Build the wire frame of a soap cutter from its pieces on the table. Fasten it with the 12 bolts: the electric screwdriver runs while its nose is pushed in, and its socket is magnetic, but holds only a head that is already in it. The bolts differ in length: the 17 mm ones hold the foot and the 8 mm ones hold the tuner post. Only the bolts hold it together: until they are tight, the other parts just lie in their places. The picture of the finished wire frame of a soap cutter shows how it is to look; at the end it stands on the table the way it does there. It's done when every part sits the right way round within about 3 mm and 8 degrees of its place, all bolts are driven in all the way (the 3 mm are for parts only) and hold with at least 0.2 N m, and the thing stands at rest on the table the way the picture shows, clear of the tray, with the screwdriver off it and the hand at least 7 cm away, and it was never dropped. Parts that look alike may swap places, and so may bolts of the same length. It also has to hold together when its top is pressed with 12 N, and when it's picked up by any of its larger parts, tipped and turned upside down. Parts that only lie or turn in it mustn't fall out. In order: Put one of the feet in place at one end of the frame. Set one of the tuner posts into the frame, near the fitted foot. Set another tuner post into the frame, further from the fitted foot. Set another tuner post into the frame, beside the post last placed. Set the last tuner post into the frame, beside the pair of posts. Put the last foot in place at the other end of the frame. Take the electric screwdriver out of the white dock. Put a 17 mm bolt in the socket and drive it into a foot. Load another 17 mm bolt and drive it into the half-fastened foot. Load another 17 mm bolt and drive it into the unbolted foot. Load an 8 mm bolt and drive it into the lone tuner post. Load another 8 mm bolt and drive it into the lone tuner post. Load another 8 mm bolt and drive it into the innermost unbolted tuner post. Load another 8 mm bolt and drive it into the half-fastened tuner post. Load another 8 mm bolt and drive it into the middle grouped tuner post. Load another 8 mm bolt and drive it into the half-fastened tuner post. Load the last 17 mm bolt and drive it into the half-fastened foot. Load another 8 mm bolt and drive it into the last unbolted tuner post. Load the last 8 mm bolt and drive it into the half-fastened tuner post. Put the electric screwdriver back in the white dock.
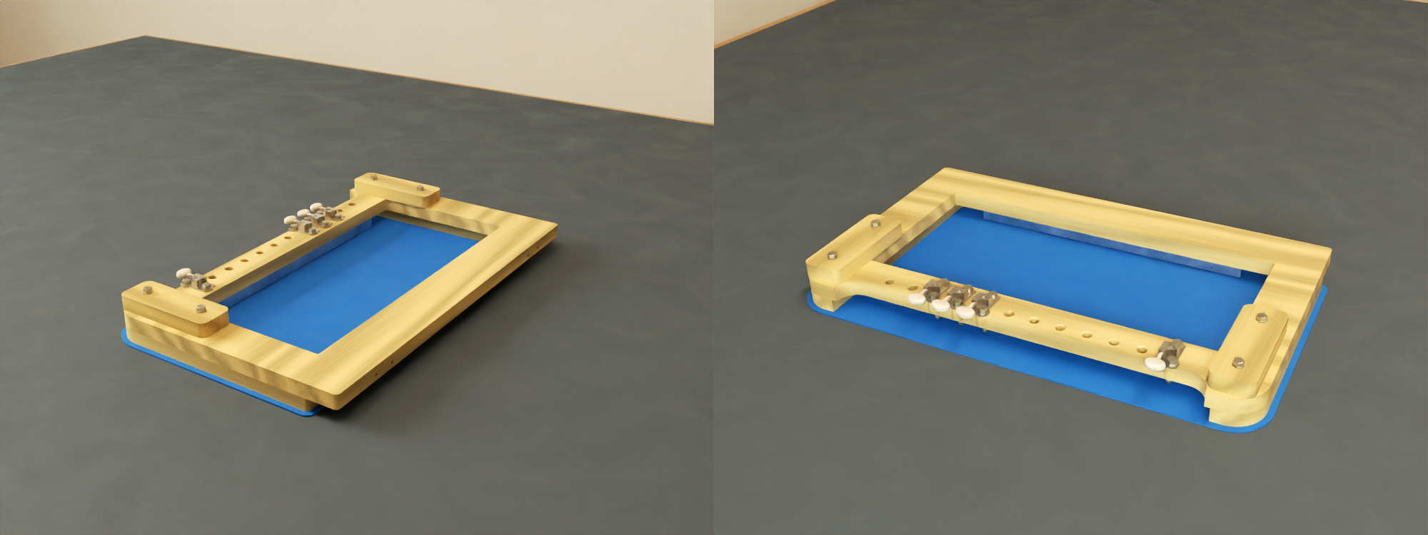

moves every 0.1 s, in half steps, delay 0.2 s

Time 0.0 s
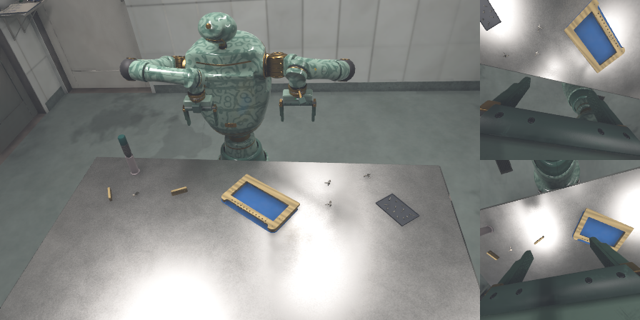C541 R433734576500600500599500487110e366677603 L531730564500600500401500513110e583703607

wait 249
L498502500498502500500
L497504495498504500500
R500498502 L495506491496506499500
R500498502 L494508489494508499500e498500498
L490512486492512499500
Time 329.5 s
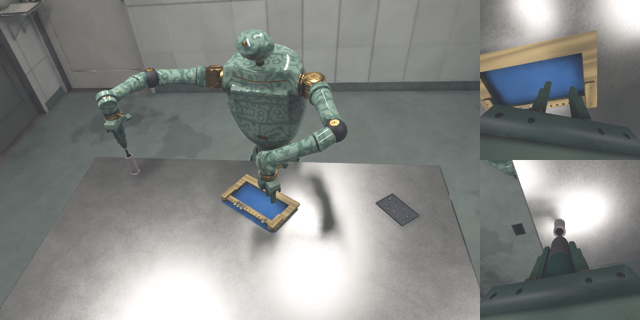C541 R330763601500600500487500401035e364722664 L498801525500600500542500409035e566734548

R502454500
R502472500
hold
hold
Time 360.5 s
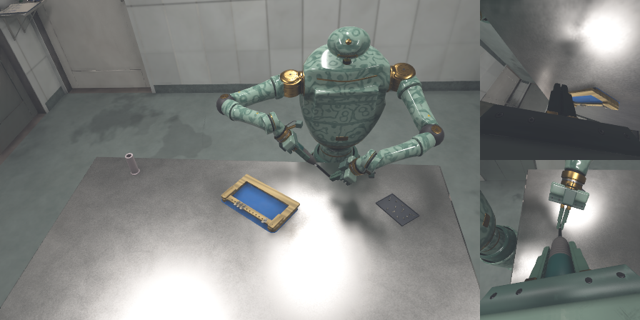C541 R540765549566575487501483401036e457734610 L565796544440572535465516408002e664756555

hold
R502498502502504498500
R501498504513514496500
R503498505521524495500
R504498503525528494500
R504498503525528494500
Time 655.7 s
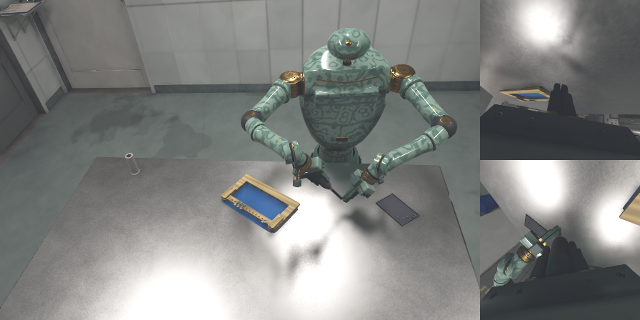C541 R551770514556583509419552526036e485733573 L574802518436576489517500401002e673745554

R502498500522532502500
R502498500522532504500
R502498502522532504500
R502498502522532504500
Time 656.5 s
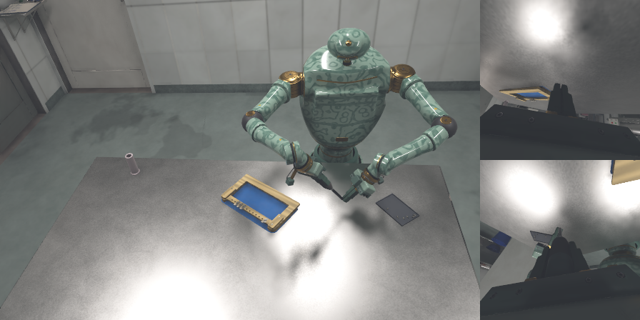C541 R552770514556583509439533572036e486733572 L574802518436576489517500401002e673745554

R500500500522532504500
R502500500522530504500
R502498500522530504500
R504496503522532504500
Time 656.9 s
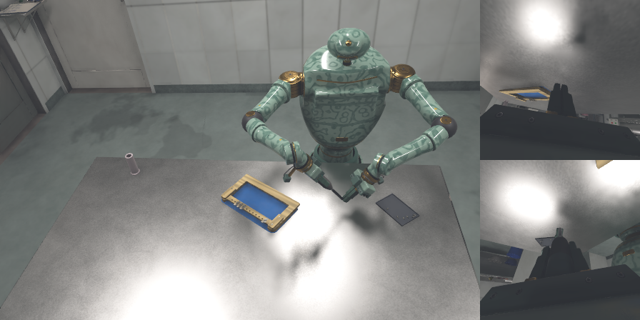C541 R552771514555583509458518589036e486734572 L574802518436576489517500401002e673745554

R503498505522532504500
R501498504522530504500
R499500504522530502500
R499500504522530502500
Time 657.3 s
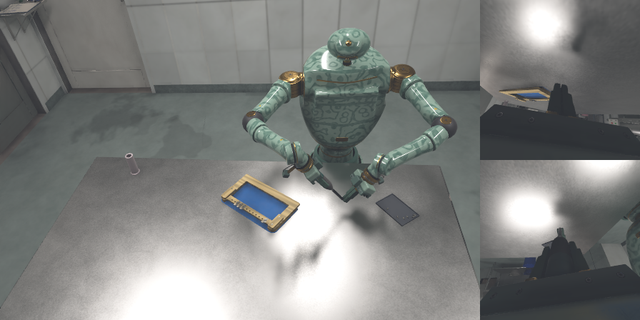C541 R552771514555583510480502598036e487733572 L574802518436576489517500401002e673745554

R500500502522530504500
R502500502524530504500
R504498503524532504500
R502498502522532504500
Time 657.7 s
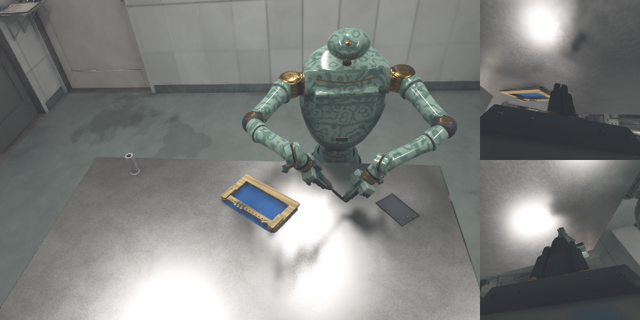C541 R551771514555583510503486599036e486734572 L574802518436576489517501401002e673745554

R501498504520528503500
R502500502514518500500
hold
hold
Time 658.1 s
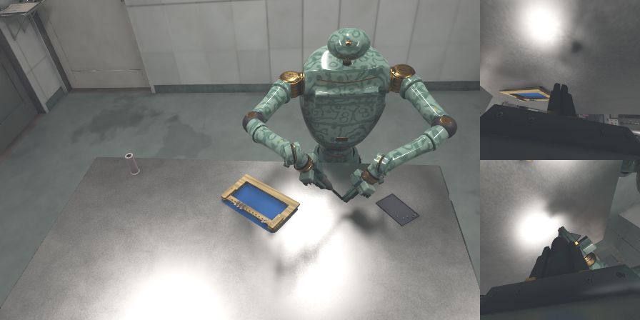C541 R552771514555583510527471592036e487734572 L574802518436576489517500401002e673745554

R501498504500500500500
hold
hold
hold
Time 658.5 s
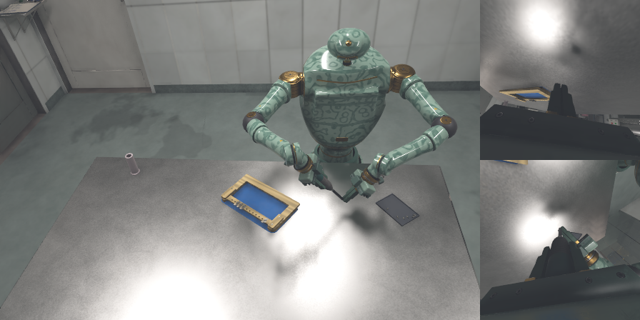C541 R552771514555583510530468590036e487734572 L574802518436576489517501401002e673745554

hold
hold
hold
hold
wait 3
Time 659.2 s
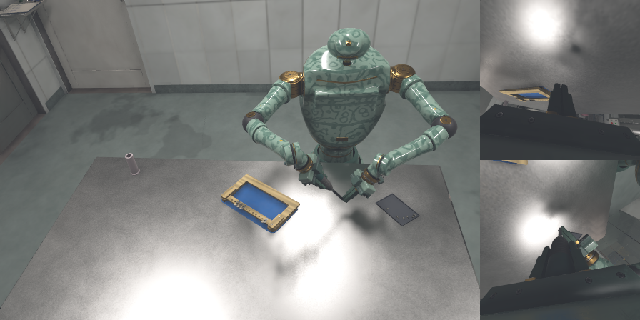C541 R552771514556582510530469590036e487734572 L574802518436576489517500401002e673745554

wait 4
L498498502500500502514
hold
hold
hold
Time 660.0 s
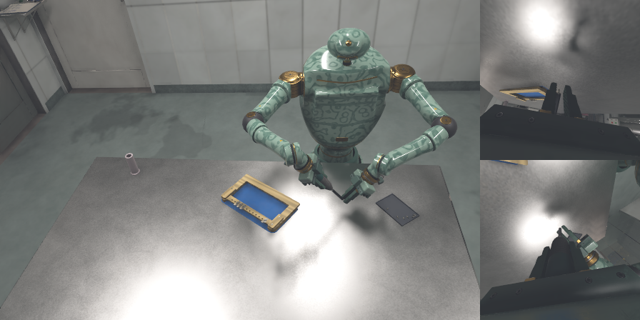C541 R552771514555583511530468590036e487734572 L573802518435576489517500401016e673745554

L502500502
R500492502 L504498503
R498490502 L506496503
R494486499 L506492503500498498500
R488484500 L508492501502494498495
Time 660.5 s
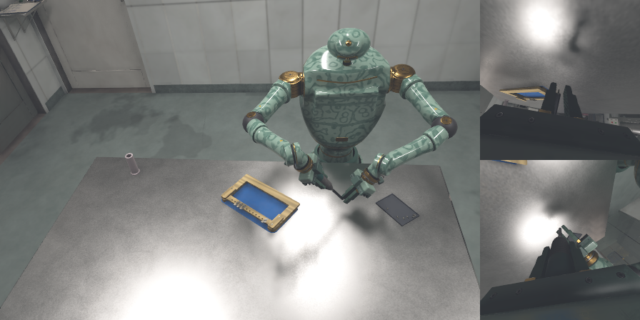C541 R552771514555582511530468590036e487734572 L574802518435575489517501401016e673746554

R477482502500500502500 L512492502508490499500
R462482506499500506500 L516494503514484498500
R446486509498500512500 L518496501523474498500
R427490514497500516500 L520500499527466496500
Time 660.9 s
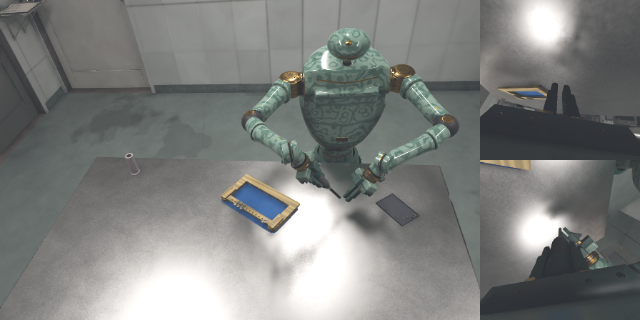C541 R548768514554583511530469590036e486733572 L576801518436576489523505403011e675744554

R408494517497500520500 L520502499531462495500
R395498523496500522500 L520504499534458494500
R388500526496498524500 L518504499534456494500
R386500527496500526500 L521504497531456495500
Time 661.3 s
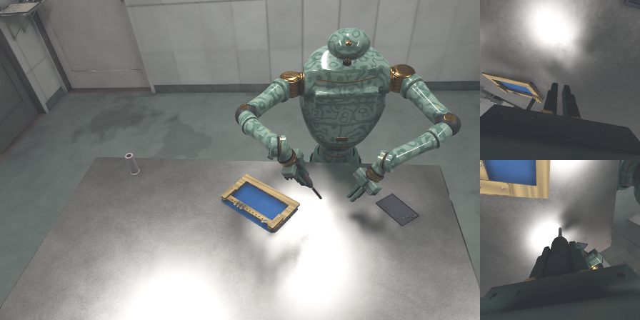C541 R531767517543590509534475591036e480728577 L580801518441580490547523415011e676743555

R386500527496500526500 L523504498531456495500
R386498527496500526500 L522504500531454495500
R383496529496500526500 L520502499530454493500
R386496527496500526500 L520502499528454493500
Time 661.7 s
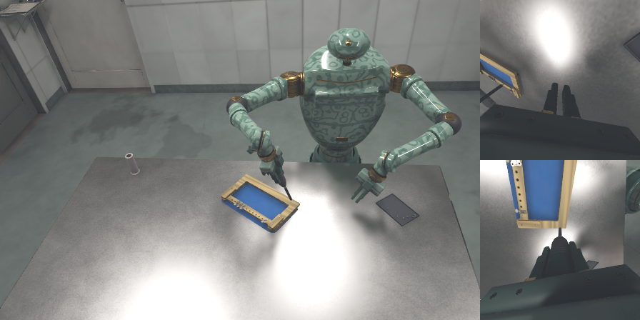C541 R506768522526596505537485592035e471724587 L585802517448585491573539443011e677742555

R393498522496500524500 L520502499527454495500
R403502520496500522500 L523504498527452495500
R420504517497500520500 L523504498526452492500e498488498
R439508514497500516500 L520504499524452492500
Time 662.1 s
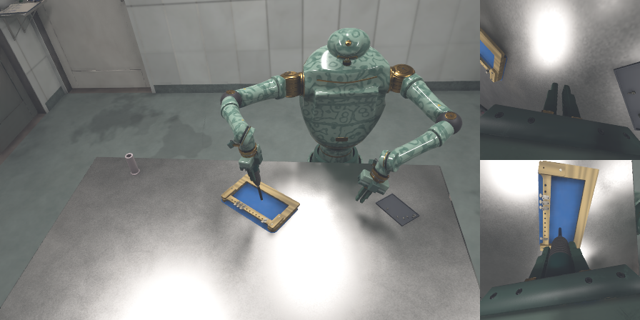C541 R482768527509600502539495592036e464721596 L589803517454589492588544481011e677741555

R462512510498500510500 L520504499523450494500
R481514507 L523504498523450494500
R493512503 L523504498522450492500
R500510500 L522502500520450491500
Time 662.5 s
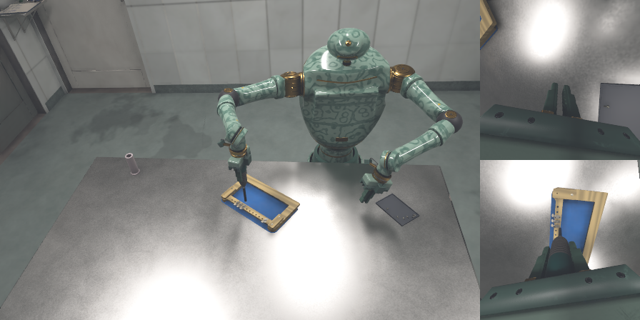C541 R471771529499600500539500592036e462722601 L594805516462592493589539522011e677740554

L522504500519450493500
R502500500 L522504500519450493500
L522504500517450493500
L522502500516448491500
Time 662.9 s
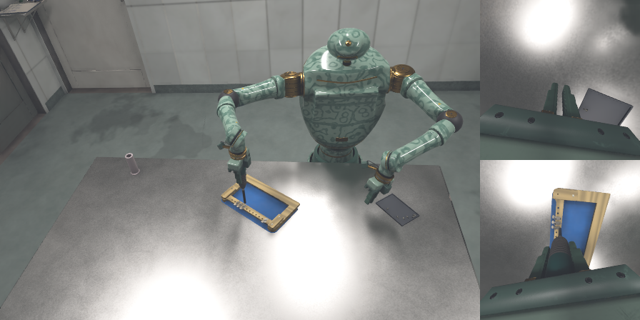C541 R470773529499600500539500592036e461723601 L599806516469595494575528560011e677739554

L523504498516448491500
L521504497515448492500
L520504499514448492500
L520502499512446492500
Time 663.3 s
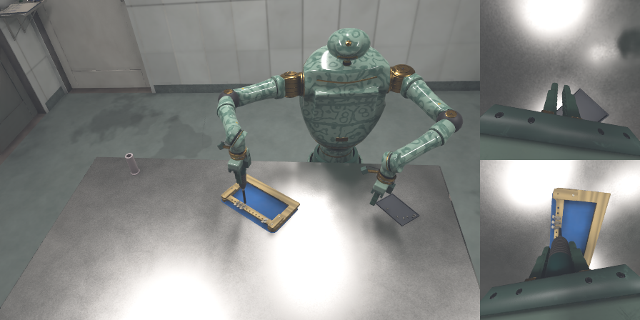C541 R470773529499600500539500592036e461723601 L604807515477597495547515587011e677739554

L522502500512446490500
L522502500512448490500
L520502499510448491500e494492499
L520502499508446491500
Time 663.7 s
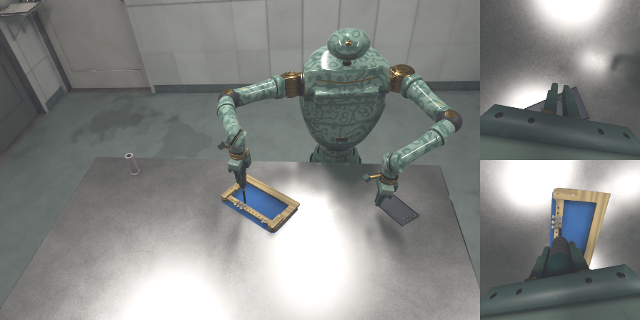C541 R470773529499600500539500592036e461723601 L608807515485599497510505599011e677739554

L522502500508446489500
L523504498506448489500
L521502497504448490500
L520500499503452492500
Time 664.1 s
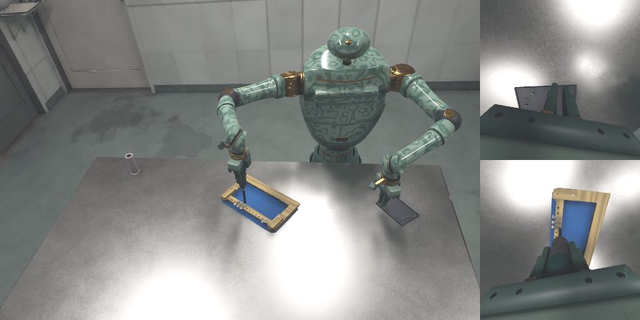C541 R470773529499600500539500592036e462723601 L613808515494600498470500595011e676738554

L516500501503460492500
L512502500501470494500
L508502501501482496500
L506500501500490498500
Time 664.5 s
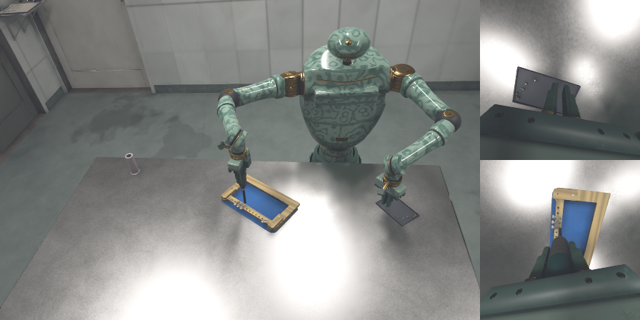C541 R470773529499600500539500592036e461723601 L616809514500600499440501580011e675738554

hold
hold
hold
hold
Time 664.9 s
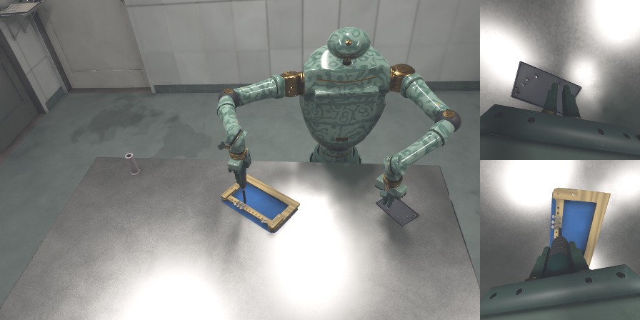C541 R470773529499600500539500592036e461723601 L617809514501600499435501576011e675739554

hold
hold
hold
hold
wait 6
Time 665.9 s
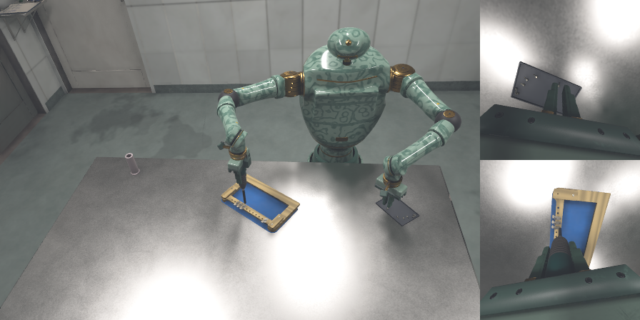C541 R470773529499600500539500592036e461723601 L617809514501600499435501576011e675739554

hold
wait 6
R500498500
R498500500
R498502500
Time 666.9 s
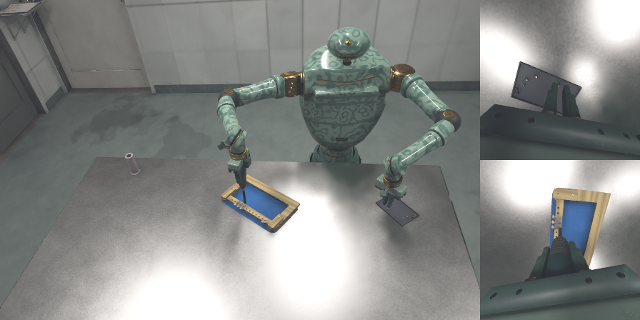C541 R470773529499600500539500592036e461723601 L617809514501600499435501576011e675739554

R500502500
R500502502
R500500502
hold
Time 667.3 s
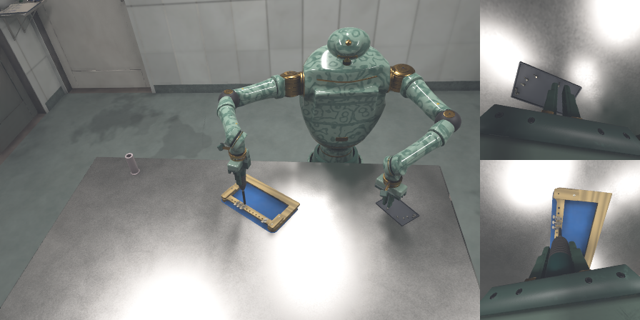C541 R470774528499600500539500592036e462723601 L617809514501600499435501576011e675739554

R502498500
hold
R502500502
hold
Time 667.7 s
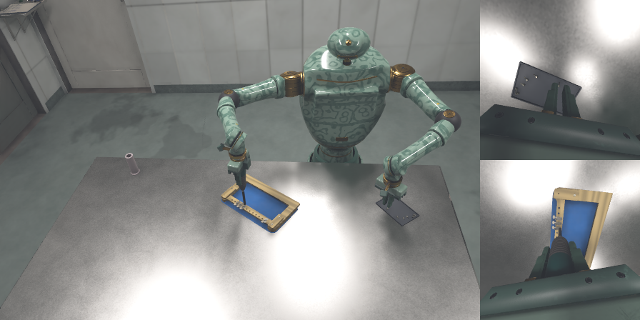C541 R470775528499600500539500592036e462723601 L617809514501600499435501576011e675739554

R499500504
hold
R498498502
R500498500
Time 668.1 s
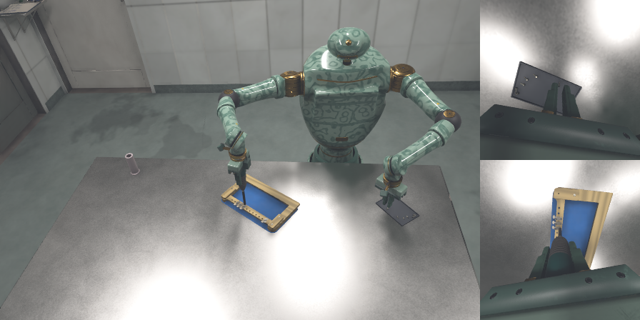C541 R470775529499600500539500592036e461723601 L617809514501600499435501576011e675739554

hold
R502498500
R504498503
R501498504
